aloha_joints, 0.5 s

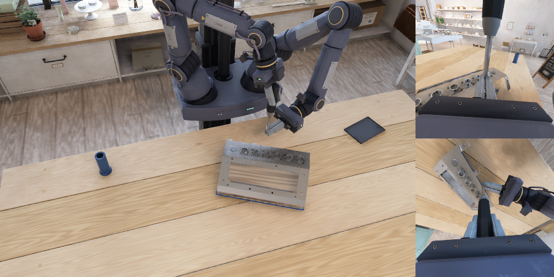R joints -39 19 2 91 -19 61 8, 435 26 327, 30 23 -93, -61 79 0, 28. L joints 11 39 1 126 94 59 10, 427 31 158, 34 -93 -16, -94 -34 0, 2. Torso joints 457. Base. Camera 1204 -411 1092, -64 17 -75, 27 96 -1
[0.188, 0.674, 0.014, 2.195, 1.633, 1.038, 0.181, 0.01, -0.679, 0.340, 0.042, 1.593, -0.339, 1.067, 0.145, 0.25, 0.457, 0.000, 0.000, 0.000]

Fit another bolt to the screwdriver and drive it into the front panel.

[0.190, 0.673, 0.013, 2.195, 1.630, 1.039, 0.183, 0.08, -0.679, 0.339, 0.042, 1.592, -0.337, 1.069, 0.144, 0.00, 0.457, 0.000, 0.000, 0.000]
